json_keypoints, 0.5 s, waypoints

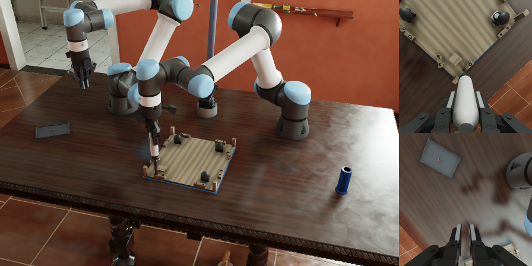R 338 -450 276, 0 0 -100, -87 50 0, 11. L 544 -77 200, 1 1 -100, 75 66 1, 29. Camera 1724 401 1075, -80 -20 -56, -25 97 1
{"right": {"points": [337.0, -449.7, 396.1, 351.1, -457.5, 276.2, 324.0, -441.8, 276.1]}, "left": {"points": [543.2, -78.2, 320.2, 562.8, -60.5, 200.6, 525.6, -93.1, 199.9]}}

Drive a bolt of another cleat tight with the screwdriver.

{"right": {"points": [337.6, -450.2, 396.1, 351.2, -457.5, 276.0, 324.1, -441.9, 276.1]}, "left": {"points": [543.5, -78.0, 316.2, 557.9, -62.9, 196.4, 528.2, -89.3, 196.1]}}
